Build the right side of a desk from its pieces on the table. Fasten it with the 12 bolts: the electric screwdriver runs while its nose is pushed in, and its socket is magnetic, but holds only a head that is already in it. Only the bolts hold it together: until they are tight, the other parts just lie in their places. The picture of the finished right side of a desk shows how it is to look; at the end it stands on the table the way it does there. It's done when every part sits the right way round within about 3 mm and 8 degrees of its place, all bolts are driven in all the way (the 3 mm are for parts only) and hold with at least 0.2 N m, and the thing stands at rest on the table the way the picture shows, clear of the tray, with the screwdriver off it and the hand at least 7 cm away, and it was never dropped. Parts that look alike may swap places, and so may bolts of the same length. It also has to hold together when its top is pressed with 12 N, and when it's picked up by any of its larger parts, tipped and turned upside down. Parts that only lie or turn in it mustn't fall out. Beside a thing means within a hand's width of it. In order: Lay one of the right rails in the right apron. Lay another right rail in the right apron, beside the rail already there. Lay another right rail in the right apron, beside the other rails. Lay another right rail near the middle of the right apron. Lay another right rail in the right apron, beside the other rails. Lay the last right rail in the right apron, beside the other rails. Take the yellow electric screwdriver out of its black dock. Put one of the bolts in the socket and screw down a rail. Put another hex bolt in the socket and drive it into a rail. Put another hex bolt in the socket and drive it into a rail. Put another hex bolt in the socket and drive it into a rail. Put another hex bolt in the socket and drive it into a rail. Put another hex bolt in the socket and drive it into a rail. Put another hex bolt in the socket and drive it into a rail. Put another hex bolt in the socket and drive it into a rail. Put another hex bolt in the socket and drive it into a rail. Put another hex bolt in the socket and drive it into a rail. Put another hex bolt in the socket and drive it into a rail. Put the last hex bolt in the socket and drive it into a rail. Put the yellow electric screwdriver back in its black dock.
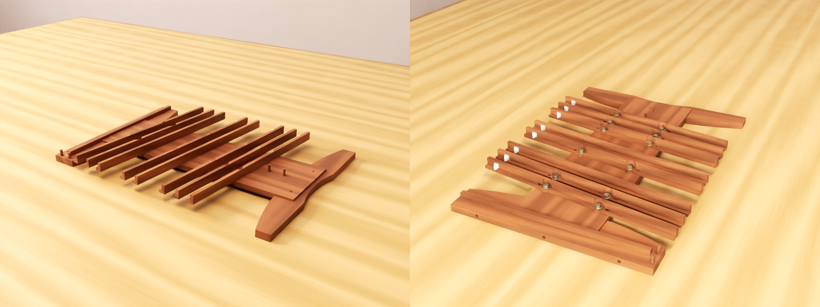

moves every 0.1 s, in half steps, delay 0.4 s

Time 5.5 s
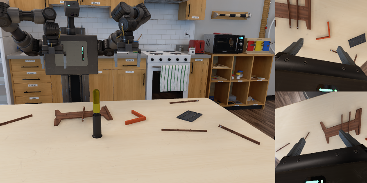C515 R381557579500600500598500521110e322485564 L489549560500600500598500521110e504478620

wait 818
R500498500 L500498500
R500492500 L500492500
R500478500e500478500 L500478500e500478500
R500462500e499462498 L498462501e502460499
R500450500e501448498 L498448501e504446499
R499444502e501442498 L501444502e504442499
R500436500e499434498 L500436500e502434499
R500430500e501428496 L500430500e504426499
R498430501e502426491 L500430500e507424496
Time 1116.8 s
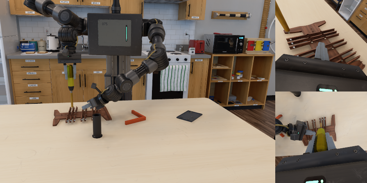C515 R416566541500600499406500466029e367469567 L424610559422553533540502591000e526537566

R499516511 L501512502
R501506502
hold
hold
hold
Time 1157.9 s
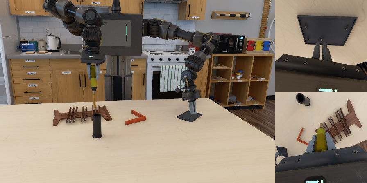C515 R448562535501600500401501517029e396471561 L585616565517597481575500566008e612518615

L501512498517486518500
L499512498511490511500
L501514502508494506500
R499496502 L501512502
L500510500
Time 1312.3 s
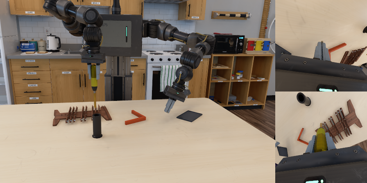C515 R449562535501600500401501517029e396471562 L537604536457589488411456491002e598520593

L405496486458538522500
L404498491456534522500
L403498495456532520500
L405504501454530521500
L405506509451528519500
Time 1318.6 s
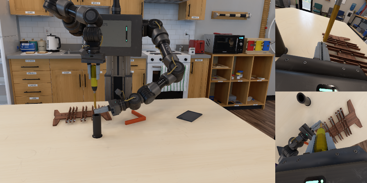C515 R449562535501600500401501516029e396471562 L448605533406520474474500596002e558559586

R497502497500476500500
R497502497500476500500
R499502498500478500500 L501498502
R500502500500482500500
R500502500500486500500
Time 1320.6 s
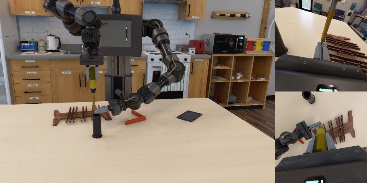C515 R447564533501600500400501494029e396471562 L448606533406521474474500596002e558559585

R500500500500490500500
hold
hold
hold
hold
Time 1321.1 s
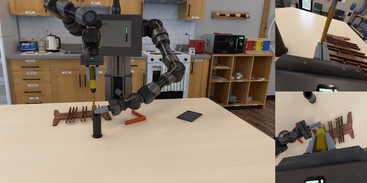C515 R447564533500600500401500485029e397471562 L448605533406521474474500596002e558559585

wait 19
R501500502
R501496502
R501490502
R502488506
R502488508
R505490509
R504492507
hold
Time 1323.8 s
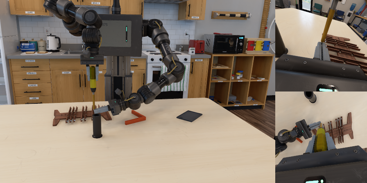C515 R447563534500600500401500484029e397470562 L448605533405520474474500597002e558559585

hold
hold
hold
hold
hold
hold
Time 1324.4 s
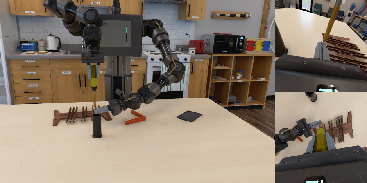C515 R448562535500600500401500484029e397469562 L448605533406520474474500596002e558559586

hold
hold
hold
hold
hold
hold
R501498502
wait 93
R499498496
R498502492
R498504492501502502500
R496504495
R498502499500502500500
R498502501
R501502502500502500500
R500502500500502500500
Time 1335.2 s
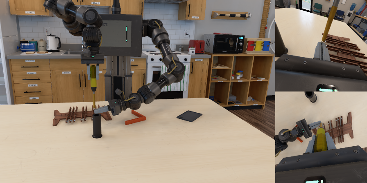C515 R448563534500600500401500485029e398470562 L448605533406521474474500596002e558559586

R502502499
R499502498
R498502501500506500500e501496502
R496500501500512500500
R497500503500514500500
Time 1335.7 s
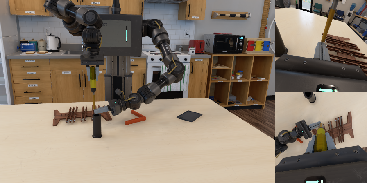C515 R447564534500600500401500487029e397471562 L448605533406521474474500596002e558559586

R499500504500512500500
R501500504500502500500
R502500501501490502500
R504500499501480502500
R502500499500474500500
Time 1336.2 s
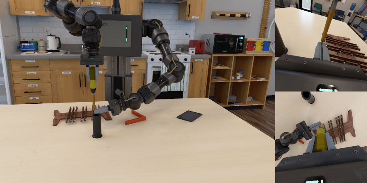C515 R447564534500600500400500494029e397471562 L448606533406521474474500597002e558559585

R499500498499478498500
R499500498499486498500
R500500500500498500500
R501500502500510500500
R501500504500514500500
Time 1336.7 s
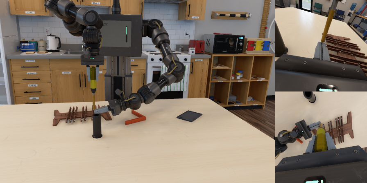C515 R448564533500600500402500480029e398470562 L448605533406521474474500596002e558559585

R501500502500512500500
R501500502500508500500
hold
hold
hold
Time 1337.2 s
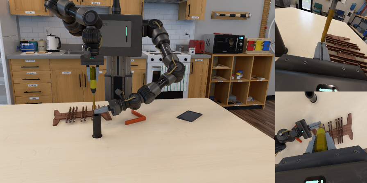C515 R448564534500600500401500485029e398470562 L448605533406521474474500597002e558559585

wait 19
R499498502
R499494502
R501490504
R502486506
R502486508
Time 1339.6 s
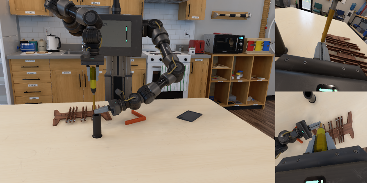C515 R448564534500600500401500487029e398470562 L448605533406521474474500597002e558559585

R504488507 L501502502
R504492505
R503494503
hold
hold
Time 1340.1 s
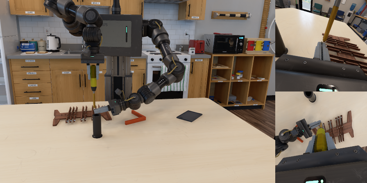C515 R448562535500600500401500487029e397469563 L448605533406520474474500596002e558559585

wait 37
R499502496
R498506492500502500500
R496508493
R496506495500502500500 L500498500
R499504496
R499502498500502500500
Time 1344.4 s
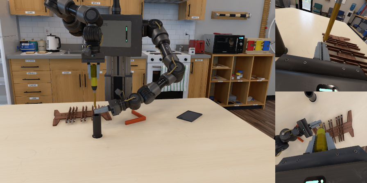C515 R448562535500600500401500487029e398469562 L448605533406520474474500596002e558559586

R500502500
R500502500500502500500
R500502500
R499502498
R498502499498506501500
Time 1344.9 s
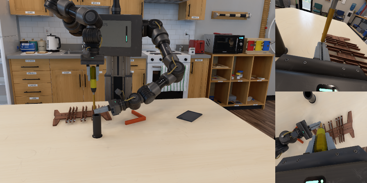C515 R448564533500600500401500489029e398471562 L448605533406521474474500596002e558559585

R496500501498512501500
R497500503498514501500
R497500503498512501500
R499500502501504502500
R502500501501490502500
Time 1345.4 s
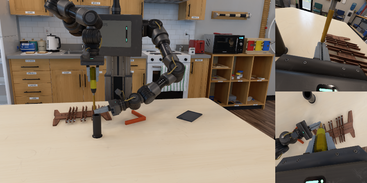C515 R448564533500600501400500492029e397471562 L448606533406521474474500596002e558559585

R504498501501480502500
R504498499500474500500
R502498499500478500500
R500498500500484500500
R498498501500498500500
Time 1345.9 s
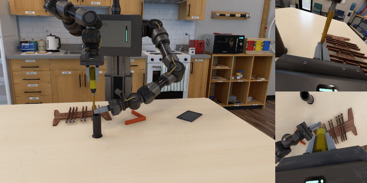C515 R448565534500600500400500493029e398471562 L448605533406521474474500597002e558559585

R498498501500510500500
R501498502498516501500
R501498502498514501500
hold
hold
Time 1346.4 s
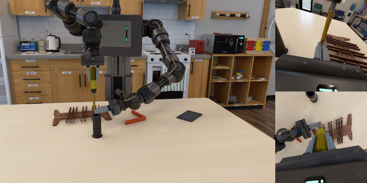C515 R448564533500600501402500482029e398471562 L448605533406521474474500596001e558559585

R500498500500500500500
hold
hold
hold
hold
hold
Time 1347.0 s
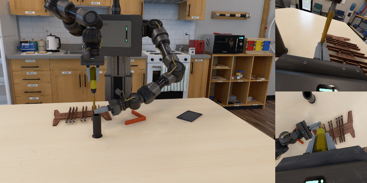C515 R448564533500600500401500490029e398471562 L448605533406521474474500596001e558559585

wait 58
L500500500500500500514
L500500500500500500508
hold
hold
L501500502
R494492500 L503500503
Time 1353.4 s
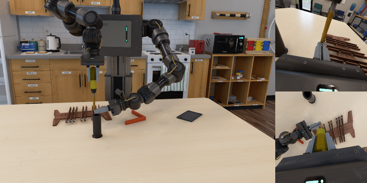C515 R448564533500600500401500489029e398471562 L448605533406520474474500596010e558559585

R488486501 L505500509501498498500
R474484509 L497502519504492493500e511496503
R458486522 L482506534507486488500
R438494538e432482510 L466508549510478483500
R425502552 L450510561511472480500
R417512560 L436508563513468478500
R418520564 L430508563514466475490
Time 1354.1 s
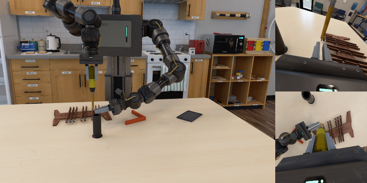C515 R444562534500600500401500490029e392469563 L448606535407524471470499595010e559559586

R418522566502500499500 L431510558514466475500
R421522569 L435516557513466478500
R421524569e422510527 L445516548509470481500
R425528566 L457518541506478484500
R441526549 L476518525503486489500
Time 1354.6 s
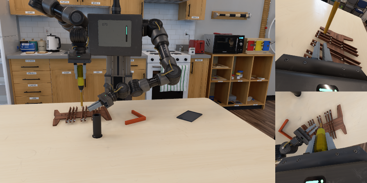C515 R422566550500600500401500490029e370469567 L431608552426547451444497582000e547568591

R458524534 L487520514503492495500
R479518516 L497516505
R493512506 L502510499
L502504499
R501500502
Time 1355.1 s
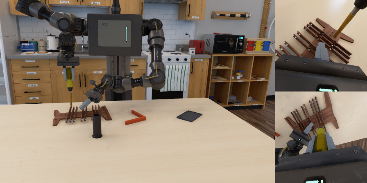C515 R406572564501600500401501490029e352474573 L421612561442557443430500572000e530575596

hold
hold
hold
hold
hold
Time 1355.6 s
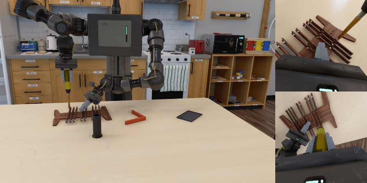C515 R404575565500600500401500490029e352475573 L421614561442557442430500571000e530575596

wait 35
R500498500
R501500498
R505504495
R507508494
R505508495
R501508498
R500506500
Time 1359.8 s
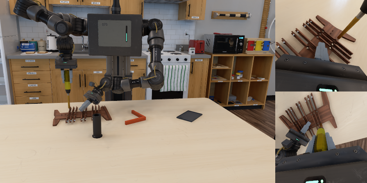C515 R405575565500600500401500490029e352476572 L421614561442557442430500571000e530575596

R500506500
R500504500
R500502500
R500500500
R500500500
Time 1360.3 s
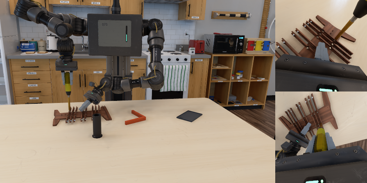C515 R405578564500600500401500490029e353478571 L421614561442557442430500571000e530575596

R501500498
R502498499
R501498502
hold
R498498501
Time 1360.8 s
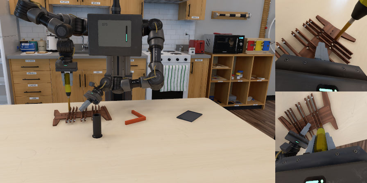C515 R405579563500600500401500490029e353478571 L421614561442557442430500571000e530575596

hold
hold
R500500500
hold
R500504500
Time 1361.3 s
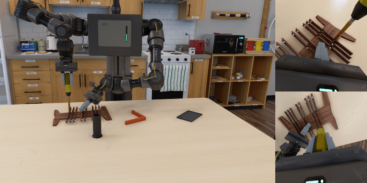C515 R405579563500600500401500490029e353478571 L421614561442557442430500571000e530575596

R500506500
R500498500
hold
hold
hold
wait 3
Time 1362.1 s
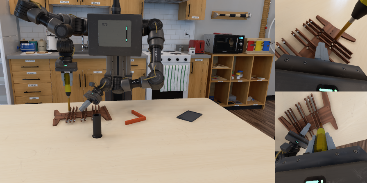C515 R405579563500600500401500490029e353478571 L421614561442557442430500571000e530575596

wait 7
R501498502
R501498504
hold
R502498501
R502500501
R503498503
R501498504
R499498502
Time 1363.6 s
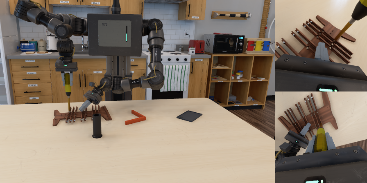C515 R405579564500600500401500490029e353478571 L421614561442557442430500571000e530575596

R496498501
R498500499
hold
R504500499
hold
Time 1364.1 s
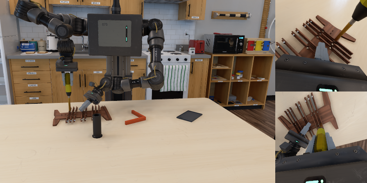C515 R405579564500600500401500490029e352479571 L421614561442557442430500571000e530575596

R502502501
R501502502
R501502502
hold
R502500499
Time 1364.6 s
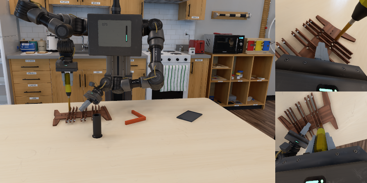C515 R405579564500600500401500490029e353479571 L421614561442557442430500571000e530575596

R502502499
R500504500
R500504500499500498500
R501506502
R500496500500500500500
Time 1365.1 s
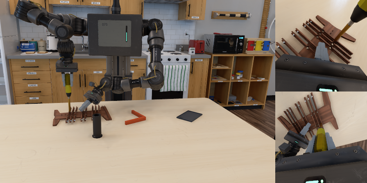C515 R405580564500600500401500490029e353480571 L421614561442557442430500571000e530575596

hold
R500498500
hold
hold
hold
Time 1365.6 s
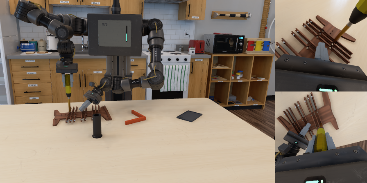C515 R405580564500600500401500490029e353480571 L421614561442557442430500571000e530575596

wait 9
R501502502 L500502500
R501504502 L500506500
R500506500 L500508500
R500508500 L500508500
L500506500
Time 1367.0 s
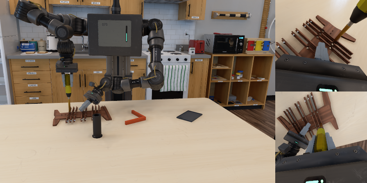C515 R405580564500600500401500490029e353480571 L421614561442557442430500571000e530575596

R500506500499500498500 L500506500
L500508500
L500510500
hold
hold
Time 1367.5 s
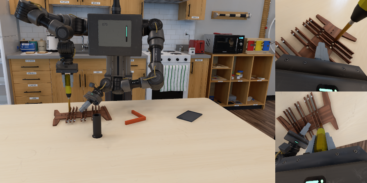C515 R405581564500600500401500490029e353480570 L421616561442557442430500571000e530575596

hold
hold
hold
R499506498
hold
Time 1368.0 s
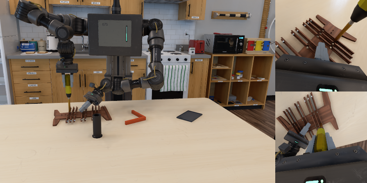C515 R405581564500600500401500490029e353480570 L421616561441556442430500571000e530575596

R499508498
hold
R500506500
R500506500
hold
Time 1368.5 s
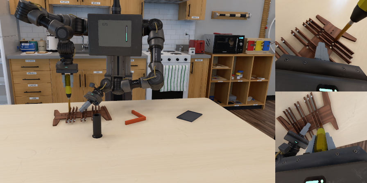C515 R405581564500600500401500490029e353481570 L421616561442556442430500571000e530575596

R501508498
hold
hold
R500506500
hold
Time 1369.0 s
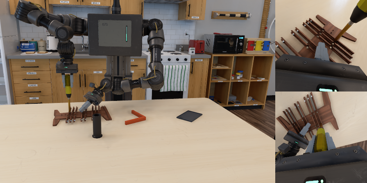C515 R405581564500600500401500490029e353481570 L421616561442556442430500571000e530575596

R499506498
hold
hold
hold
hold
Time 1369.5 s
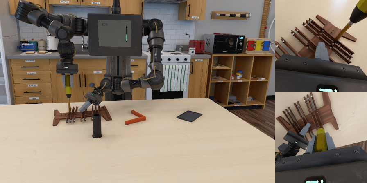C515 R405582564500600500401500490029e353481570 L421616561442556442430500571000e530575596

hold
R499508498
hold
hold
hold
